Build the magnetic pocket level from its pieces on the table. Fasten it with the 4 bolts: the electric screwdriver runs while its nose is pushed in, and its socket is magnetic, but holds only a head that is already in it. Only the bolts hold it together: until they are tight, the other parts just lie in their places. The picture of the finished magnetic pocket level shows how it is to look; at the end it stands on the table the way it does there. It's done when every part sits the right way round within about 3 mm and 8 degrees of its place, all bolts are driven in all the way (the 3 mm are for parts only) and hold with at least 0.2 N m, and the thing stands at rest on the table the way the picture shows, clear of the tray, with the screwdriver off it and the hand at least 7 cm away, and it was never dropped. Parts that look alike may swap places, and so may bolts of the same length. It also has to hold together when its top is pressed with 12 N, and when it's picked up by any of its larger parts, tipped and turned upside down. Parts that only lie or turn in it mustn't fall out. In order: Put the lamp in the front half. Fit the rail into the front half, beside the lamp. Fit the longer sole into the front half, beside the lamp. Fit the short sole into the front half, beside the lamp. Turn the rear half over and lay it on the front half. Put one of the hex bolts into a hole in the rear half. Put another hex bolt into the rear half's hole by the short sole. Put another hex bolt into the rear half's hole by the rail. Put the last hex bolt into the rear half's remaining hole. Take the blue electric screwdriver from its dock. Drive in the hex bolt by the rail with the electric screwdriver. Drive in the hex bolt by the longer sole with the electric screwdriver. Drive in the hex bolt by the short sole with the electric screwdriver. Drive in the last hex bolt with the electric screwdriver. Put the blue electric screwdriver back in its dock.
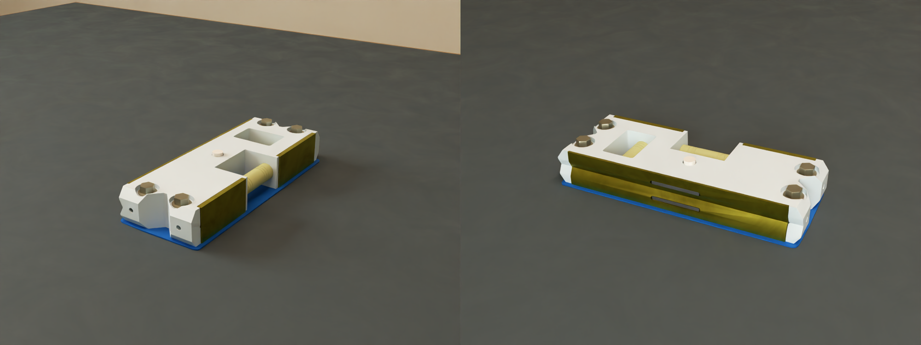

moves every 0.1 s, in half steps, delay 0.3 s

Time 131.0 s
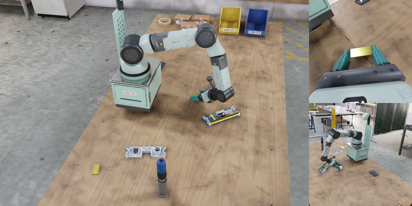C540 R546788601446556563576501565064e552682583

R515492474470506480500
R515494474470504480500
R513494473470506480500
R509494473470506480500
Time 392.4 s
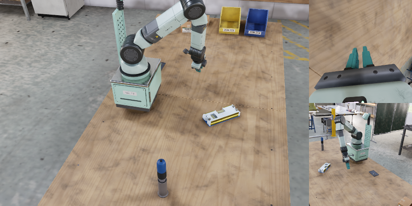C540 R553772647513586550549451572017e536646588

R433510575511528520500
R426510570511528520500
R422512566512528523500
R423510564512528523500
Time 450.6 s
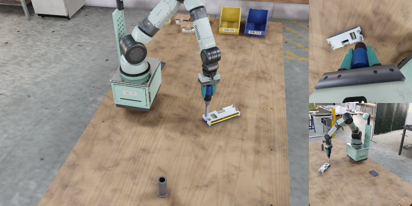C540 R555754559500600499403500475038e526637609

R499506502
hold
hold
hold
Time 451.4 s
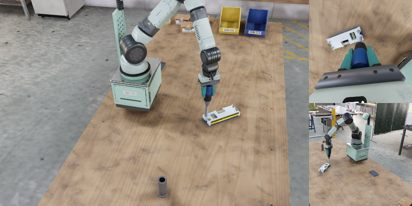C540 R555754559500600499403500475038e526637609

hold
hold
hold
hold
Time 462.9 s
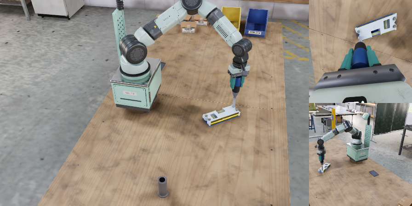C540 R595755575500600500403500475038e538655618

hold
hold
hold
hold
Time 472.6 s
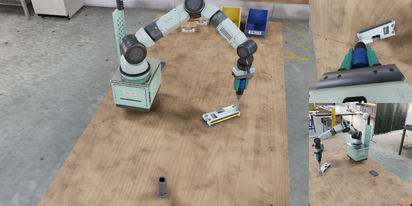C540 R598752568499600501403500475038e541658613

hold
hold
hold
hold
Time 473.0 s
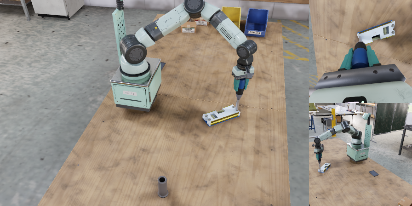C540 R598752568499600501403499475038e541658613

hold
R500508500
hold
hold
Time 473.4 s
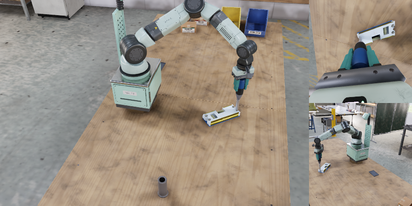C540 R598752568499600501403500475038e541658613

R501510503
R501508498
hold
hold
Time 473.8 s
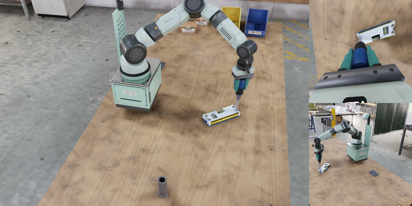C540 R598752567499600501403499475038e541658613

hold
hold
hold
hold
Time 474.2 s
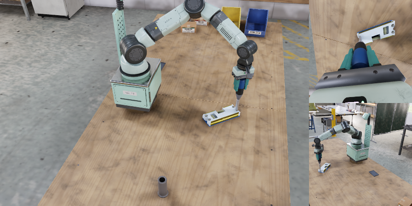C540 R598752567499600501403500475038e541658613

hold
hold
hold
R497508501
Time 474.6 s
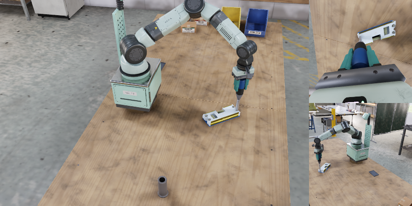C540 R598753567500600501403500475038e541658612

hold
hold
R500508500
hold
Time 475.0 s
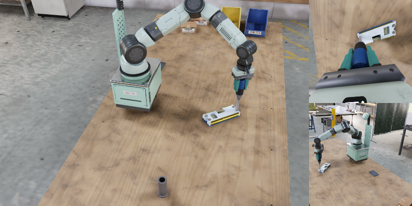C540 R598753567500600501403500475038e541658613

hold
hold
hold
hold
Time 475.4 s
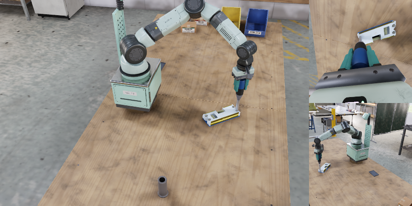C540 R598753567500600501403500475038e541658613

hold
hold
hold
hold
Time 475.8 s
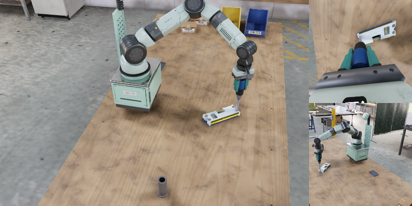C540 R598753567500600501403500475038e541658613

R498500499
R498504499
R498506499
R500506500
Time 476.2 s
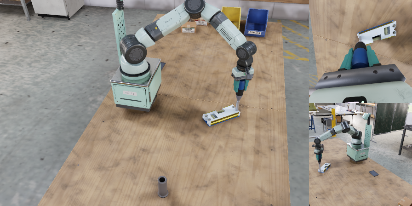C540 R598754567500600501403500475038e541658613

R500506500
hold
R498508499
hold
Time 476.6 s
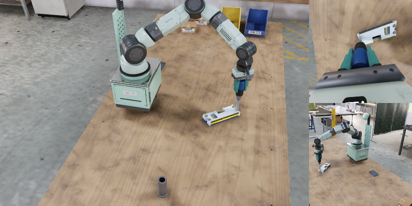C540 R598754567500600501403500476038e541658612

hold
hold
hold
hold
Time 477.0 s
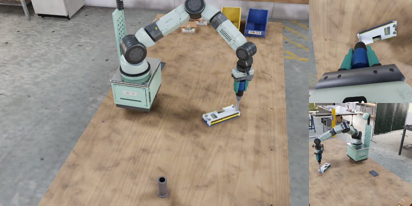C540 R598755567500600501403500475038e542659612

Re504512509
hold
hold
hold
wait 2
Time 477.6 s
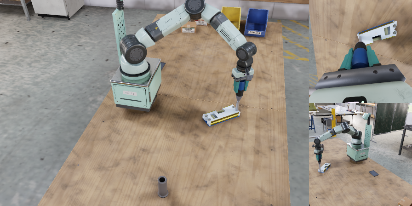C540 R598755567500600501403500475038e542660613

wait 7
R499502502
R499498502
R498492499
R497486498
R498472496
R498460496
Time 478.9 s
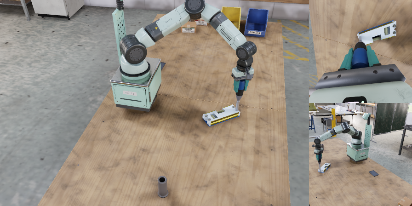C540 R598754567500600500403500475038e542659614

R491454488499498502500
R477454475500494500500
R458460452500488500500
R445468431500482500500
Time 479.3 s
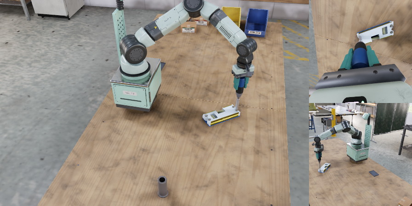C540 R597748567499600500403500475038e540657614

R437476422500480500500
R431480420500480500500
R429480419500480500500
R434482422500480500500
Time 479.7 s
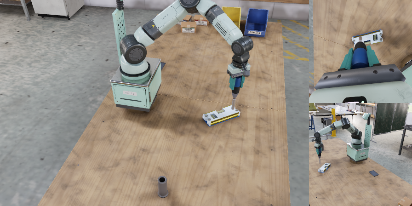C540 R588741555499600500406500465038e536649609

R432482418500480500500
R432484423500482500500
R433484421500482500500
R434486422499480502500
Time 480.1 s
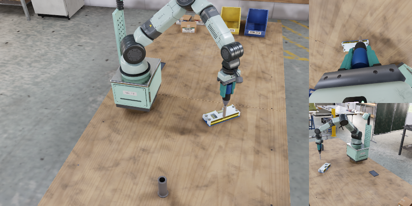C540 R573737537500600500413500451038e532642599

R433486421500480500500
R429486419500480500500
R429482419500480500500
R434480419500480500500
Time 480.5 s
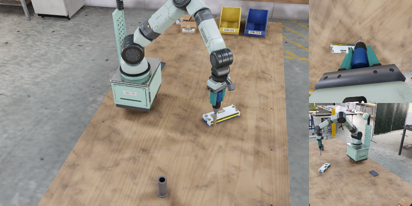C540 R558734521499600500421500439038e529638587

R437480422500482500500
R440482424500482500500
R436484419497480501500
R439484418498480499500
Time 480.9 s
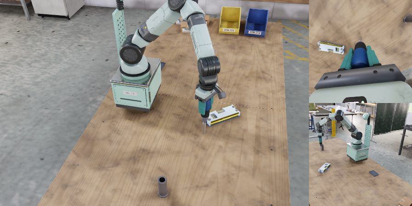C540 R543731503500600501430500428038e524635574

R434482415500482500500
R435484418500482500500
R434484419500480500500
R432484426500480500500
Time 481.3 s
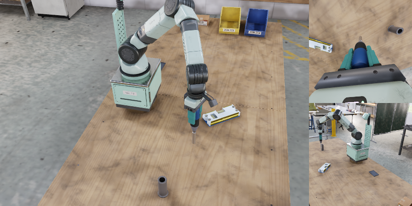C540 R528727483499600500443500418038e518637558

R429482424498480499500
R429480419498480499500
R431484420499482502500
R430490422499482502500
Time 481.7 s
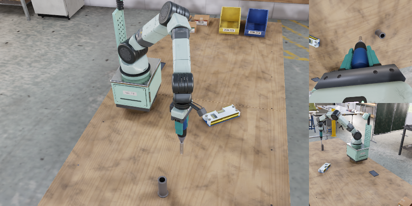C540 R512724466500600500456500410038e511640544

R442502433500482500500
R455512446500486500500
R473528463498492499500
R486540480498496499500
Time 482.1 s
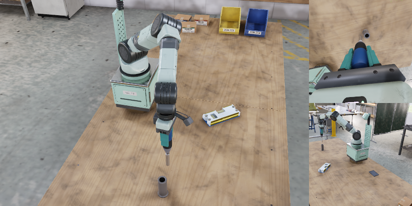C540 R498722450499600500469500405038e502647530

R496544495
R500540500
R502536501
R502530501
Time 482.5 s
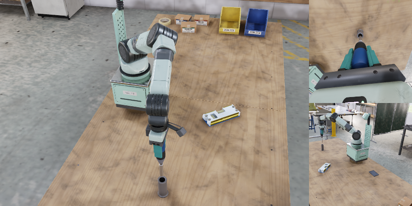C540 R494729445499600499473499404038e500652525

R503530499
R503534499
R503542499
R503548499
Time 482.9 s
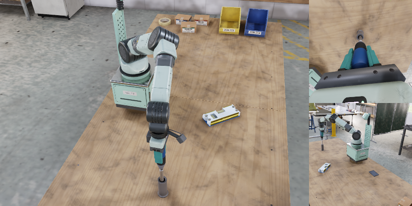C540 R495738445499600499473499404038e502655523

R500554500
R498556499
R498546499
R499532502
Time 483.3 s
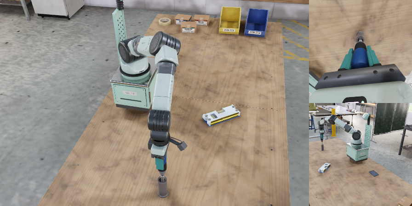C540 R495747445499600499473499404038e503659521

R499516502
hold
hold
hold
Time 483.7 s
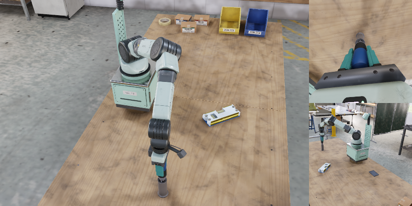C540 R495757445499600499473499404038e503664519

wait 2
R500498500
R500500500
R499504502
R499504502
R502506501
R502506501
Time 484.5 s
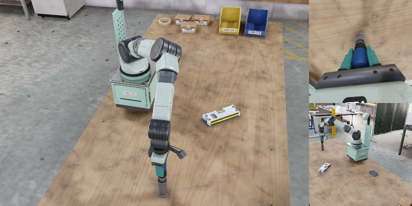C540 R495758445499600499473499404038e503664519

R500506500
R500504500
R500502500
R500498500
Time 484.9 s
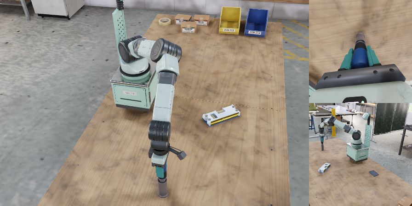C540 R495759445499600499473499404038e504665519

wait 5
R500498500500500500522
R502500501
hold
hold
hold
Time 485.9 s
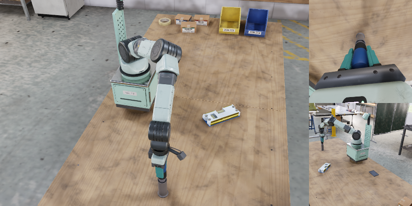C540 R495759445499600499473499404041e504665518

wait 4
R500496500
R500488500
R500478500
R502468501
